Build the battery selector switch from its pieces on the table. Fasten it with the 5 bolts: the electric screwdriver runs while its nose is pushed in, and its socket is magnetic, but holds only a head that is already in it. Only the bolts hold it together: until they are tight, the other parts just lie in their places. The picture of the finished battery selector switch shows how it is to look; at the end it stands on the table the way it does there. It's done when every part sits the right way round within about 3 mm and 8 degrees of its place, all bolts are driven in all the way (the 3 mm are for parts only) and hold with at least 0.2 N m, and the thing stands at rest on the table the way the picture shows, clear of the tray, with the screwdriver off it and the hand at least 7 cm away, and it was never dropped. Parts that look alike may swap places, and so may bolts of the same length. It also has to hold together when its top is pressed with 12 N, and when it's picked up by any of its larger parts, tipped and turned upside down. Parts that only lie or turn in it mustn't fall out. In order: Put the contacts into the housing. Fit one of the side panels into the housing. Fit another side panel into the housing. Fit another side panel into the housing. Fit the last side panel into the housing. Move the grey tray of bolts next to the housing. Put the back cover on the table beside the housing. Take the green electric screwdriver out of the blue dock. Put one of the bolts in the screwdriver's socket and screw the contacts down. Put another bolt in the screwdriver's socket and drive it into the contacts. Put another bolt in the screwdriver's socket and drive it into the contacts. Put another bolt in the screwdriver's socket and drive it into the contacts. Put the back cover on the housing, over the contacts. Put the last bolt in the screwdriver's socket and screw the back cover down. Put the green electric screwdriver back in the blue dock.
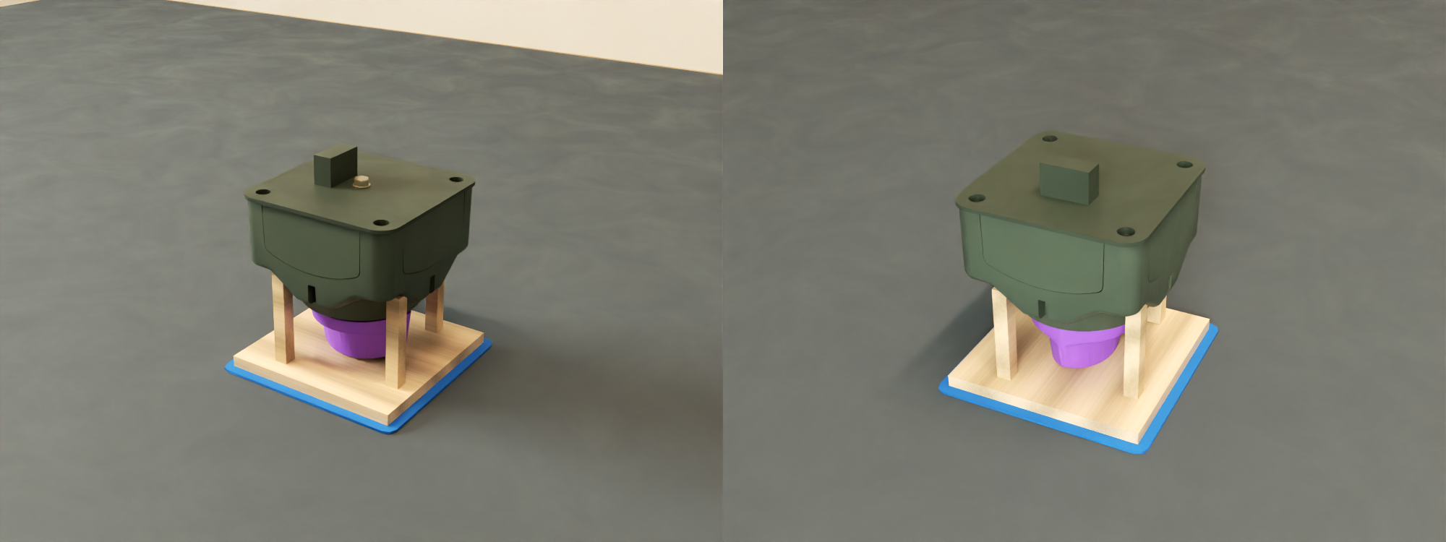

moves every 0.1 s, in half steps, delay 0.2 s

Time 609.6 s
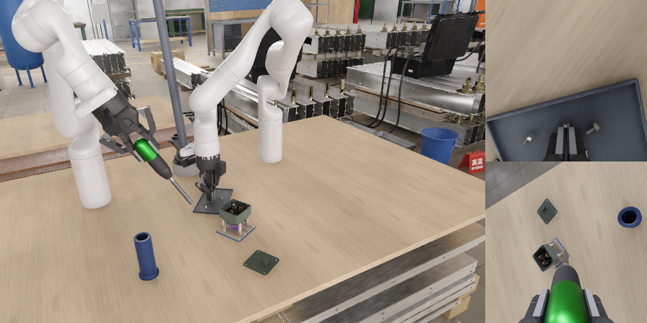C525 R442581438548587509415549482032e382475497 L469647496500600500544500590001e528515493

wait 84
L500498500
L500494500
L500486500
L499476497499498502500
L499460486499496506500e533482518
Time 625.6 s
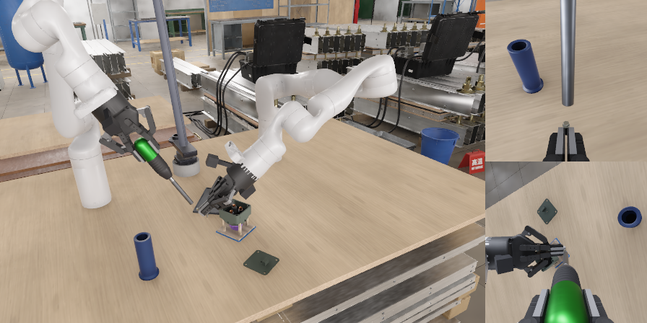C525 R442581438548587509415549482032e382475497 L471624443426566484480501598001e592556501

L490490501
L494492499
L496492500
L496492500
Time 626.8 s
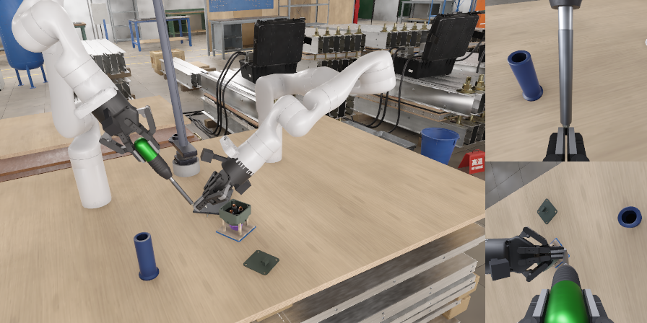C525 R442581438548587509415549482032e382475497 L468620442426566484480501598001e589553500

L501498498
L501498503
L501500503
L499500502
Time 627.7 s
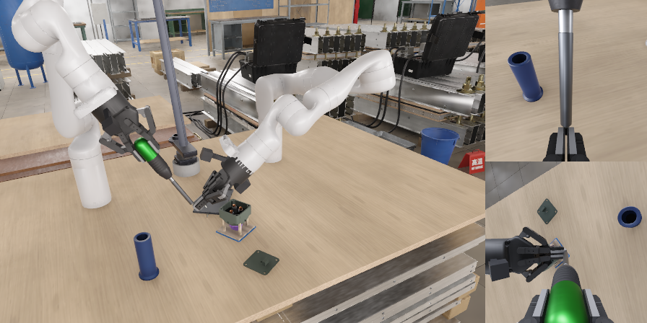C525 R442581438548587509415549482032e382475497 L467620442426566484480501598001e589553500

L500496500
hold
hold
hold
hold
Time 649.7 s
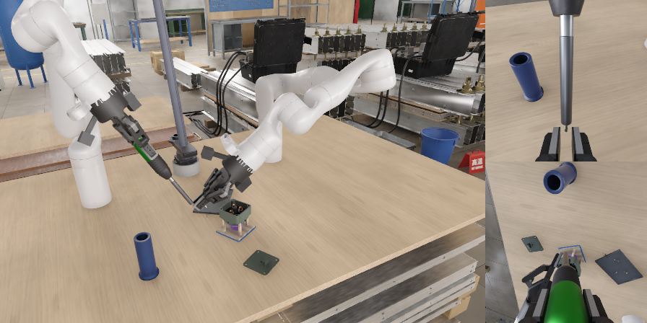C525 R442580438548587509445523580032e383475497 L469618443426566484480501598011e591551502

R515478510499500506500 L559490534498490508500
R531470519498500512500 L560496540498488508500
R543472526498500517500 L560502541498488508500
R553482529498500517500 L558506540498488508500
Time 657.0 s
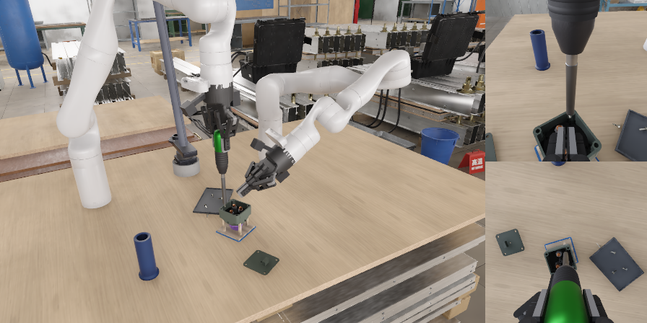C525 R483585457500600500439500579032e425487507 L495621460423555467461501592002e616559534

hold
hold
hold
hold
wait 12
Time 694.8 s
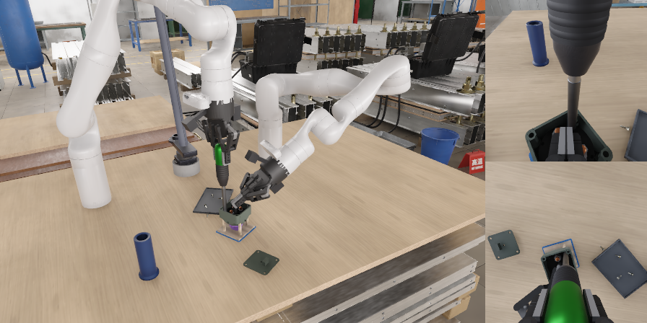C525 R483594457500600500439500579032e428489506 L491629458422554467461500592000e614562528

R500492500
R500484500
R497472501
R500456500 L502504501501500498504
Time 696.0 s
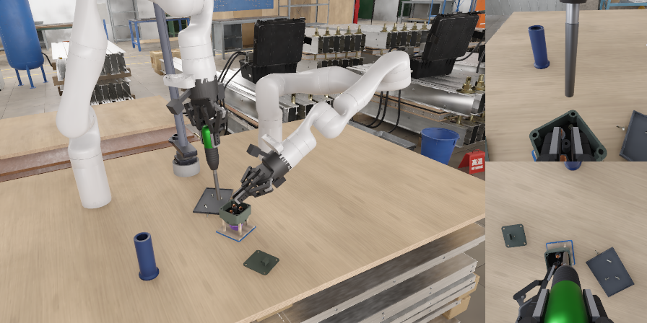C525 R475581454508600502425505566032e414482503 L493624459423555467461501592010e614559530

R461496484496466482500 L469498533478530456500
R461498484495466484500 L462508536479536455500
R462498482495468484500 L466512534481536456500
R466498484495470484500 L469514531483536459500
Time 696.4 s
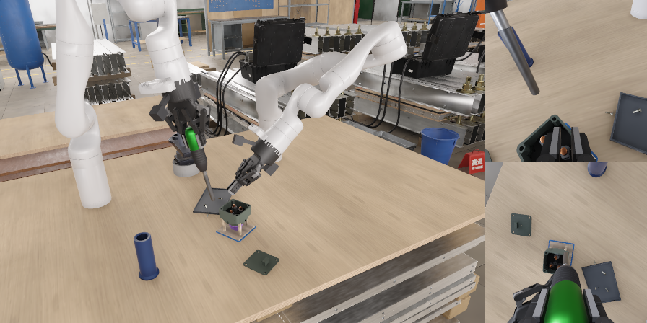C525 R466580449522598504411518542032e397477499 L487622466436572473486523596010e599531524

R467498485495472484500e449492489 L471514528487536461500
R469500486494472485500 L475514525489538462500
R468498487492474485500 L474514522490538465500
R468498487492476485500e461496497 L477514522493536467500e429480459
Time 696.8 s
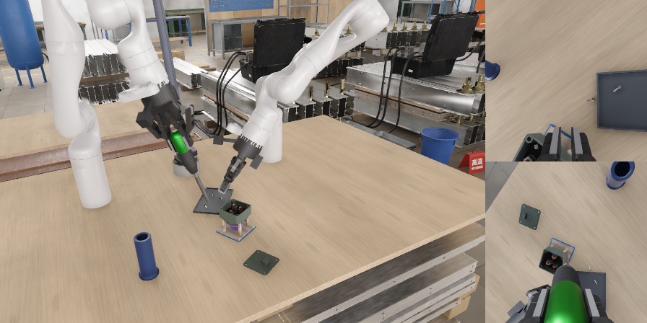C525 R459580447530595506407528524032e389475497 L481625472450584479516532593010e584518518

R468498487492476485500 L476512523495536468500
R468498487493476487500 L474512522496536470500
R466498486493478487500 L475514521497536471500
R467498485493480487500 L476518523500538470500
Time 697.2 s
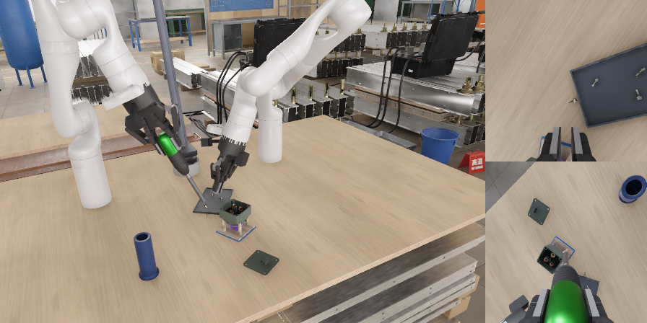C525 R453580444539592508408539505032e382475497 L476628477466593486547530583010e569513510

R466500484491480486500e484500496 L472522526504542468500
R467500482492482489500 L471528528504546468500
R469502486493486492500 L472528526505542471500
R478502490495492493500 L478528520506534476500
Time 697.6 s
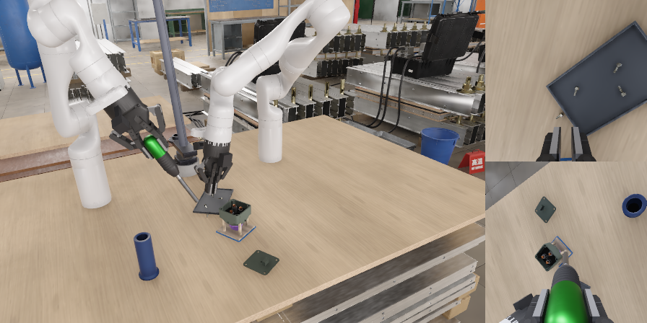C525 R445581440546588509413547487032e378475496 L470632483487599494578514561010e548515497

R490500497497496496500 L485526510507524483500
L495522504504516488500
hold
L497502501
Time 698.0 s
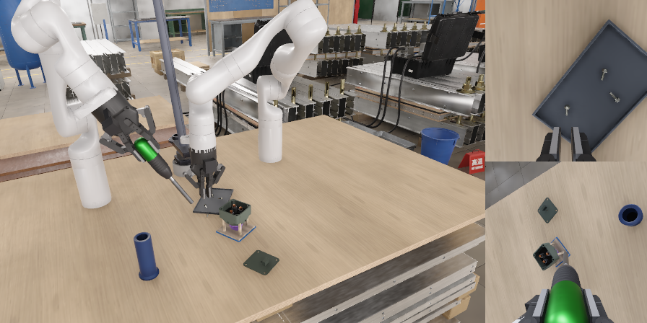C525 R442581439549587509415550483032e378475496 L467637485499600500589501546010e537519491

hold
hold
hold
hold
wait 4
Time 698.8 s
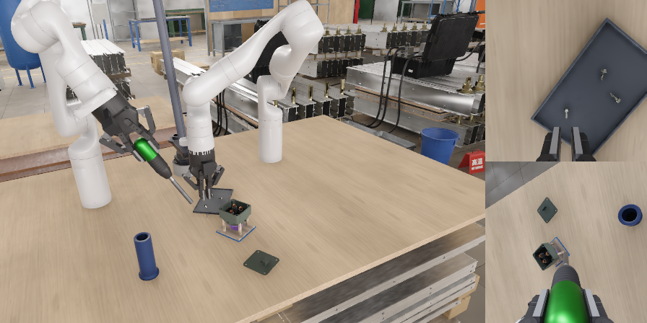C525 R442581439549587509415549483032e378475496 L466638485500600500590500544010e535520490

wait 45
L500502500
L500510500
L500520500500502500500e501518489
L502526501500504500500
L502528501
L500524500
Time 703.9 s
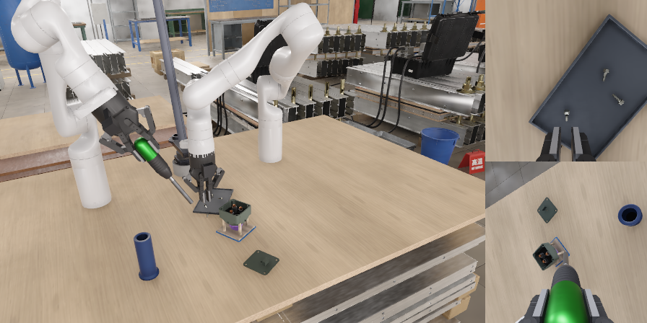C525 R442581439549587509415549483032e378475496 L466642485500600500590500543010e535523488

L500518500
L499510497
L500510500
hold
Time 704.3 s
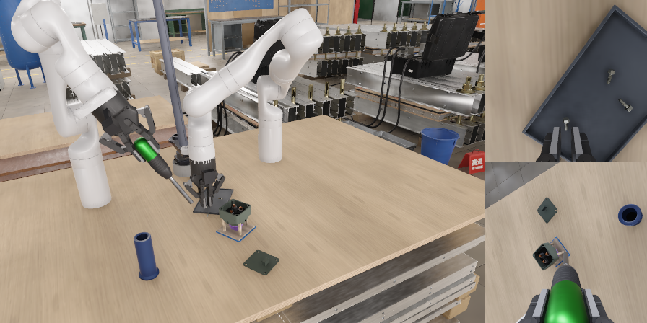C525 R442581439549587509415549483032e378475496 L466646485500600500590500543010e534525487

L500504500
L498502499
L500504500500500500496
L500502500
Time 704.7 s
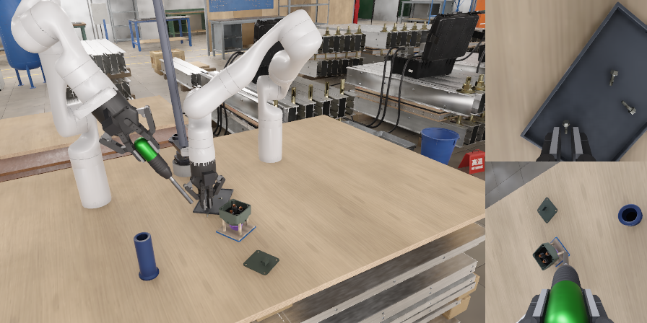C525 R442581439549587509415549483032e378475496 L466647485500600500590500543010e534526486

hold
hold
hold
hold
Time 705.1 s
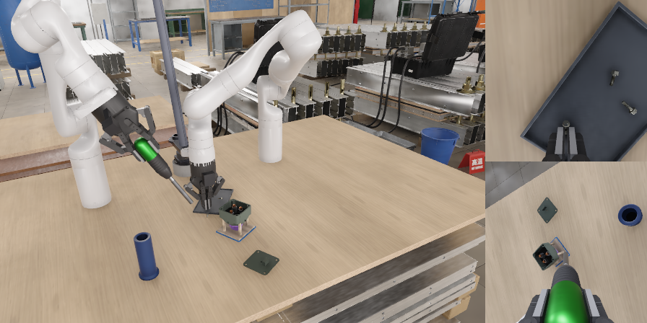C525 R442581439549587509415549483032e378475496 L466647485500600500590500543002e534526486

L500502500500500500497
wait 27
L500498500
L500494500
L500486500
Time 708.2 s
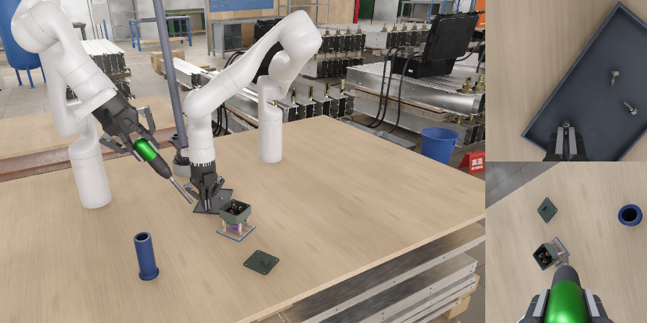C525 R442581439549587509415549483032e378475496 L466647485500600500590500543002e534526486

L499478497499498502500
L501462489498490508500
L503448477499478515500
L504446463500462525500
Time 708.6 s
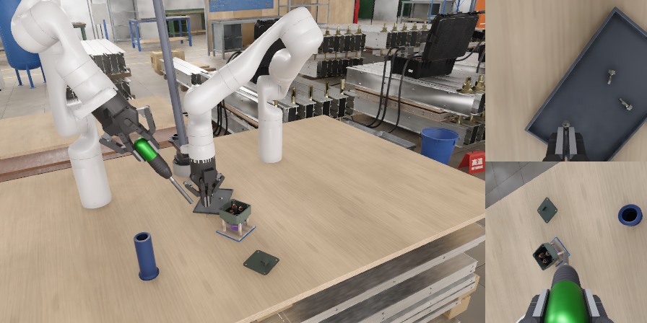C525 R442581439549587509415550483032e378475496 L466642485498600499589503545002e536523489

L503454452501450532500e591488533
L504464446503444536500
L504470446506444540500
L504476446510446540500
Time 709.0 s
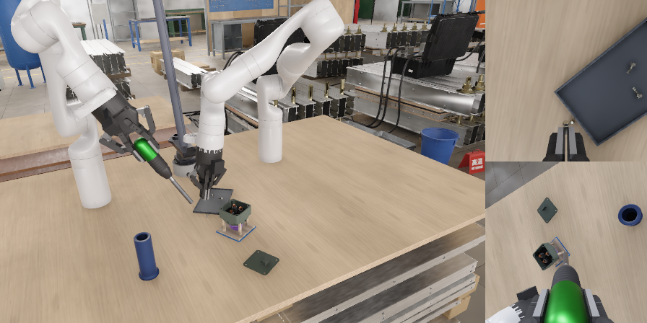C525 R442581439549587509415550483032e378475496 L467632475478597495567519572002e553519496

L506480447512448541500
L504484446516450543500
L506488447520450543500
L505490444525452543500
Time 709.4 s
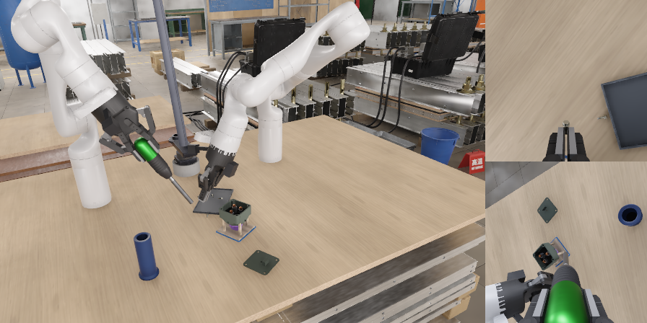C525 R442581439549587509415550483032e378475496 L468627464454588490528525592002e571525501

L506488439526456541500
L506490442523464537500e564592503
L503490447520470531500
L507496458517478523500
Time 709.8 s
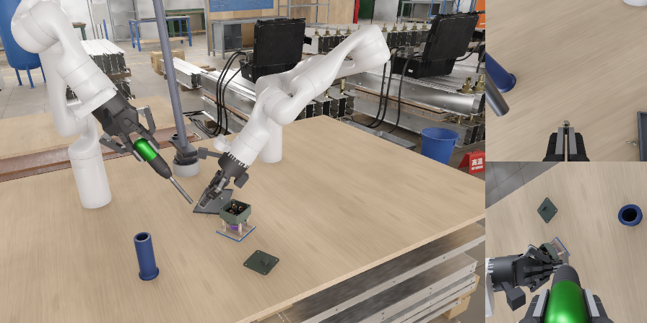C525 R442581439549587509415550483032e378475496 L469625451434574486492511599002e586542502

L505496466511486517500
L504500480
L499498488
L501498494
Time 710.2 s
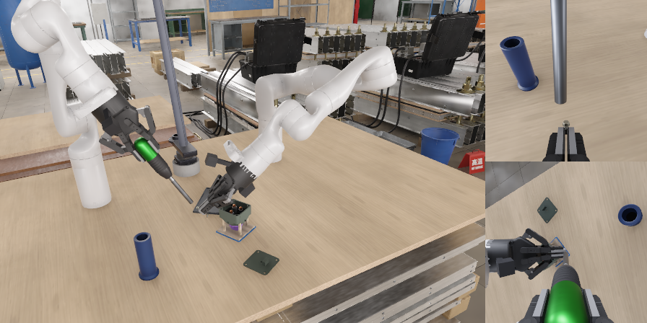C525 R442581439549587509415549483032e378475496 L471624444427566485480500598002e590551502

hold
L502498496
hold
hold
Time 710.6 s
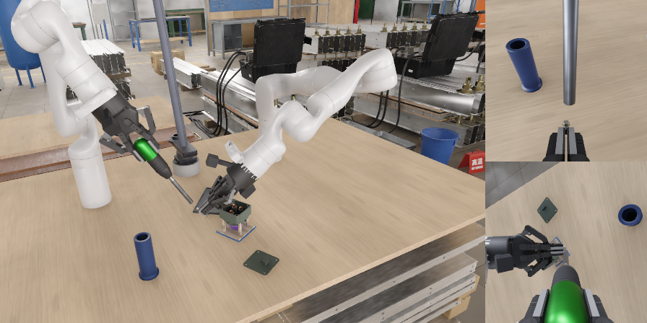C525 R442581439549587509415549483032e378475496 L471624443426566484480501598002e591552501

hold
hold
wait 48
L495496502
L491490504
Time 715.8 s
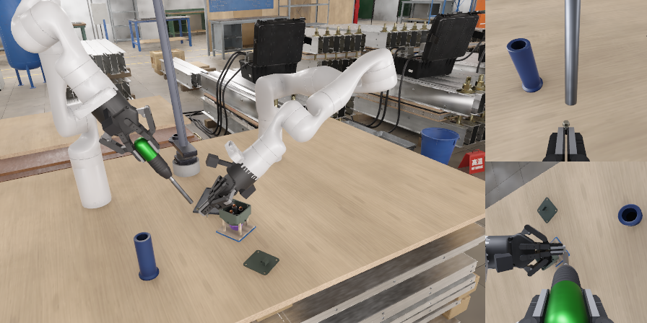C525 R442581439549587509415549483032e378475496 L471624443426566484480501598002e591552501

L489488503
L493492501
L493494501
L495492502
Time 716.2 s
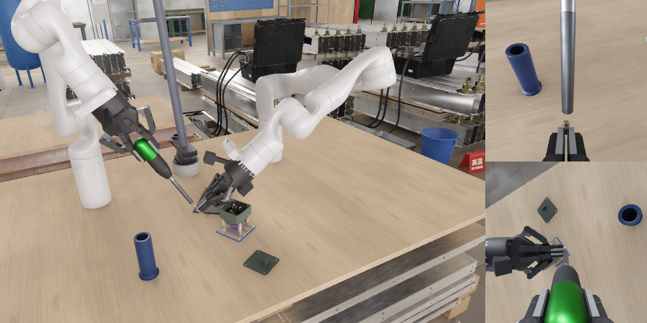C525 R442581439549587509415549483032e378475496 L469622443426566484480501598002e589550501

L497492501
L498494499
hold
L498498499
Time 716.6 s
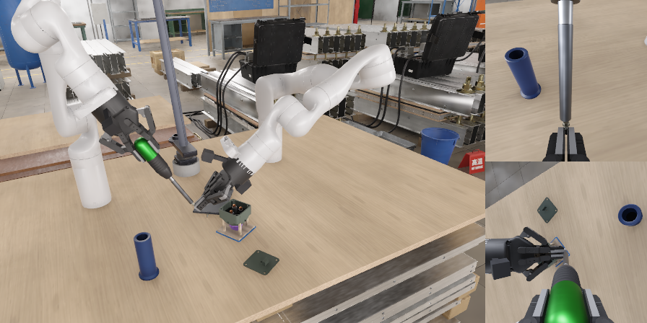C525 R442581439549587509415549483032e378475496 L468621444426566485480501598002e589549501

hold
L498498499
L499498497
L499496497
L500496500
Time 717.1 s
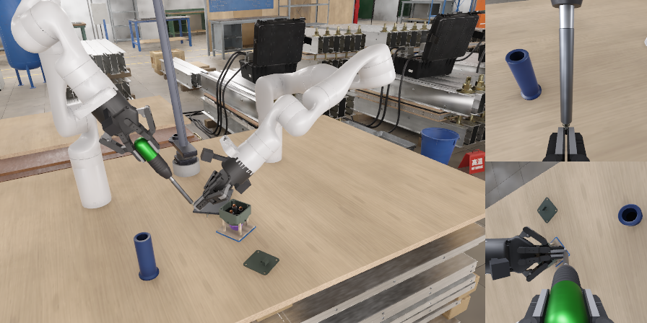C525 R442581439549587509415549483032e378475496 L468620443426566484480501598002e588549501

L501498503
L498498504
L496500503
hold
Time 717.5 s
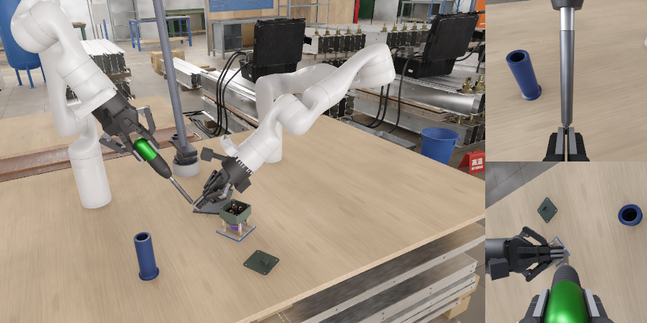C525 R442581439549587509415550483032e378475496 L468620443426566484480501598002e588549501

L496500500
L499500497
hold
L501498498
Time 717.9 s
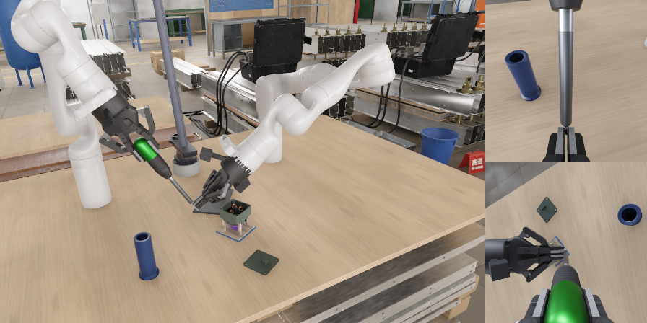C525 R442581439548587509415549483032e378475496 L467620444427566484480501598002e588548501

L500496500
hold
hold
hold
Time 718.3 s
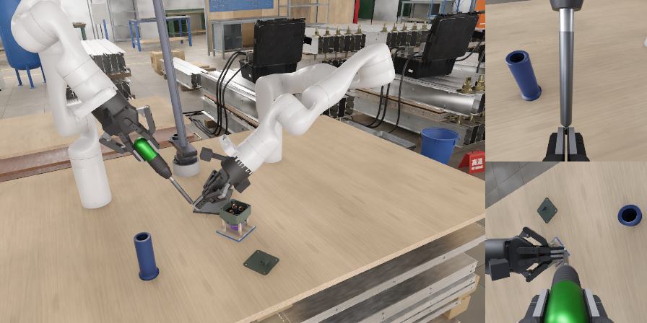C525 R442581439549587509415549483032e378475496 L467620443427566485480500598002e588549501

hold
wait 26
R502502501506508501500
R503502499512520502500 L497500501
R503500499519528503500
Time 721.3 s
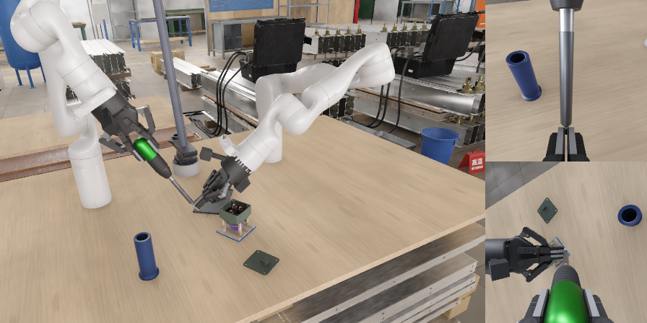C525 R442581439549587509415550483032e378475496 L467619443427566485480501598002e588548501

R503500499519532503500
R501498498515524501500
R500498500507512499500
hold
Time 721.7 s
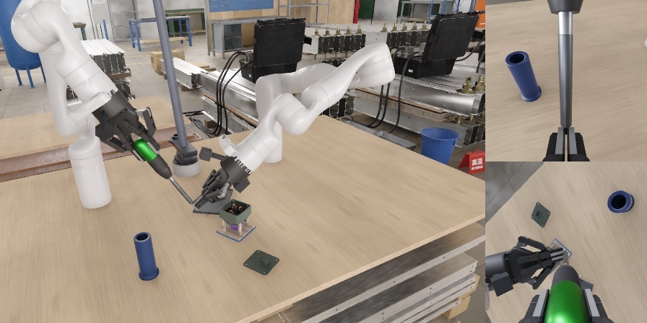C525 R442581439548587510412548509032e379475496 L467619443427566484480501598002e588548500

hold
hold
L500500500
hold
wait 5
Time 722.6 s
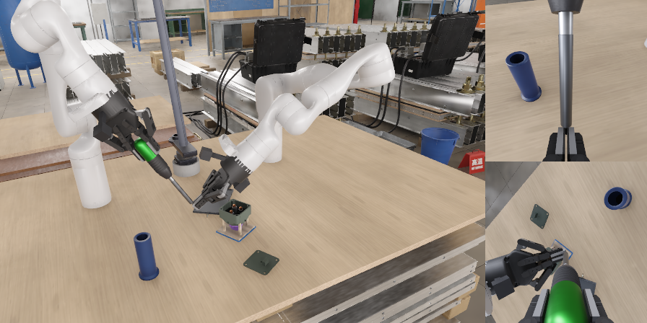C525 R442581439548587510413547510032e379475496 L467619443426566484480501598002e588548501

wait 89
L500502500500500500505
hold
hold
hold
L502498501
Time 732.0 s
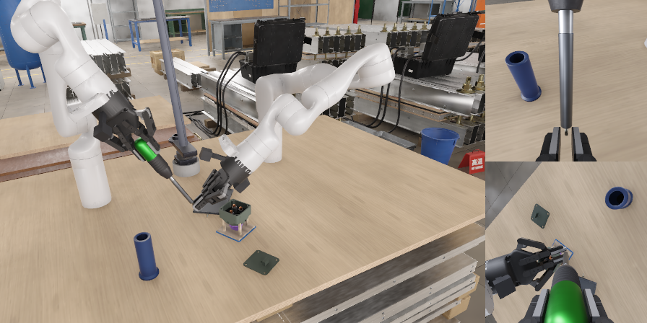C525 R442581439549587510413548510032e379475496 L467620443426566484480501598011e588549500

L504496500
L507492499
R500496500 L511490501
R498494499 L521486502500506500495
R496490498 L536484506501516498500e514514508
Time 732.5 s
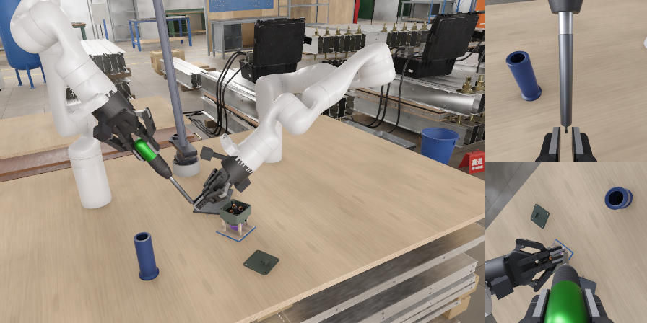C525 R442581439549587510413548510032e379475496 L468619443426566484480501598011e589548502

R496488500 L546484504504524497500e508512502
R505484503499500502500 L544486503503530499500e499514493
R518480510499500506500 L545492501504534502500e491516484
R525476513498500508500 L545494501504536502500e481516476
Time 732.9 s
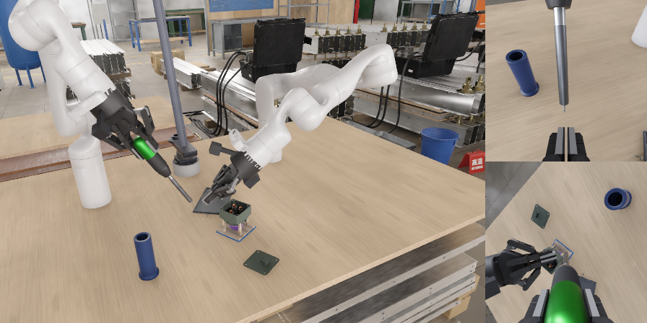C525 R442579439549587510413548510032e378474497 L476615444426567494492500600002e591550503

R531476514498500508500 L545494501504536502500e474512472
R543482517497500510500 L543496500504538505500e468514467
R555488521498500512500 L545500501504538509500e461518463
R563492523497500514500 L542502502504538509500e456520460
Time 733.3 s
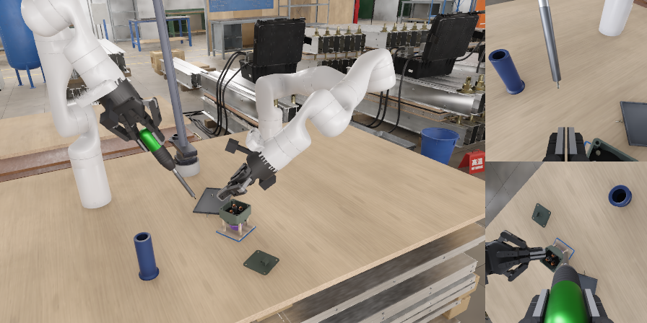C525 R446575441544589508410543510032e376474498 L484614445426566511514499599002e589552500

R570494526498498517500e545504488 L546506504503534511500e456522460
R579496531497498519500 L548512508505532512500e455526462
R587498533496500520500 L540518510505528512500
R594500537495500522500 L512518516504522509500e468530471
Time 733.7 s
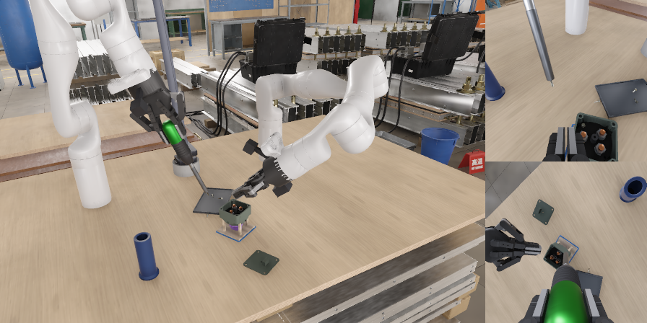C525 R461573446532594506406532509032e386475495 L495614445427560533541499591002e580557491

R600506538496500525500e616526492 L495518513502514505500
R599518535495500527500 L493510508501508503500
R590528531495500522500
R573536526497498519500
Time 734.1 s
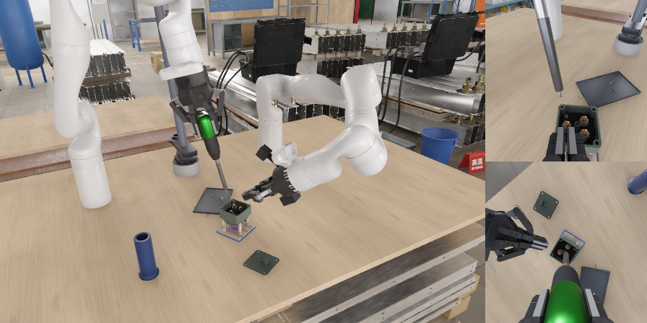C525 R479573453517598503402517508032e401478494 L498617448428555543552501585002e576561488

R554536518498500512500
R534534509498500508500
R519526503498500504500
R509516500499500502500
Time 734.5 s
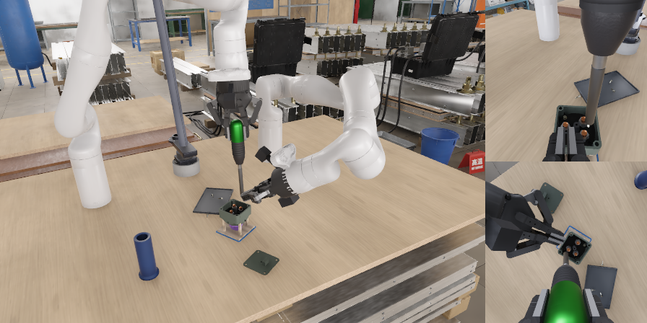C525 R494580459502600500400502508032e424487493 L498618448429554544553501585002e575562487

R503508499
R500502500
hold
R497500501
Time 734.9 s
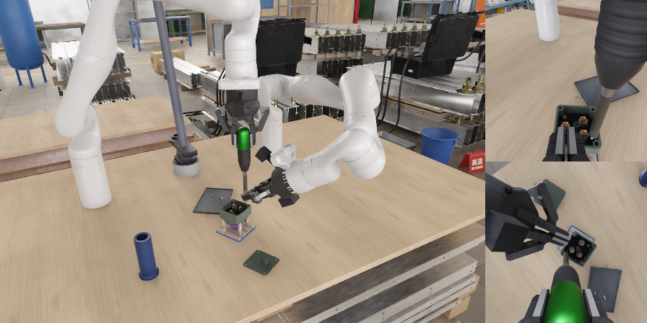C525 R497585459500600500400500507032e428490493 L498618448429555544553501585002e575562487

hold
hold
hold
hold
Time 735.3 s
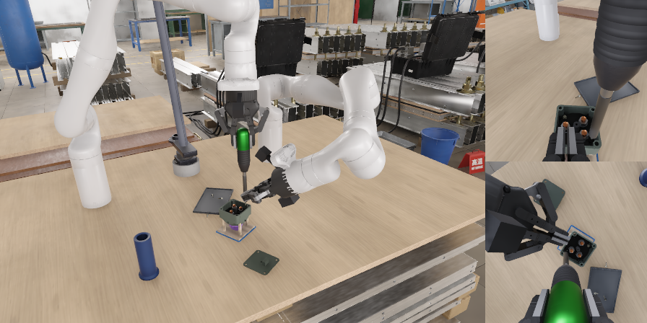C525 R497585459500600500400500508032e428489493 L498618448429555544553501585002e575562487

hold
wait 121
R500500500
R500508500
R497514501
